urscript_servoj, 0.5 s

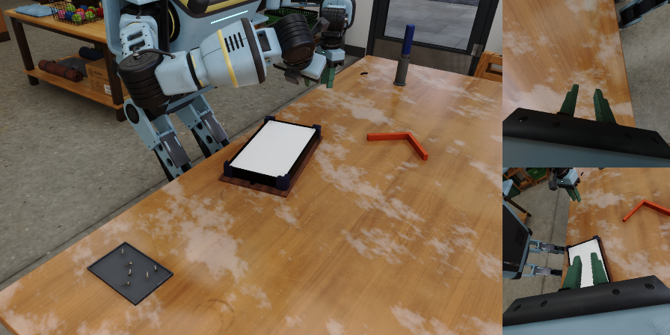R joints 114 44 -70 90 -53 85 -48, 510 -138 249, -26 68 -69, 97 18 -18, 18. L joints 113 61 -89 132 83 -88 128, 386 247 84, 0 -1 -100, -84 54 -1, 29. Torso joints 360. Base. Camera 1007 -1016 645, -50 67 -55, 80 60 0
servoj([1.9894, 0.7714, -1.2200, 1.5625, -0.9166, 1.4801, -0.8439]) # right
rq_move(213) # right
servoj([1.9701, 1.0647, -1.5588, 2.3056, 1.4542, -1.5340, 2.2400]) # left
rq_move(187) # left
set_torso([0.360])
set_base([0.000, 0.000, 0.0000])

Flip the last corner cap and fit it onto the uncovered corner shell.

servoj([1.9237, 1.4041, -1.5172, 2.2431, 1.4744, -1.4910, 1.8394]) # left
rq_move(194) # left
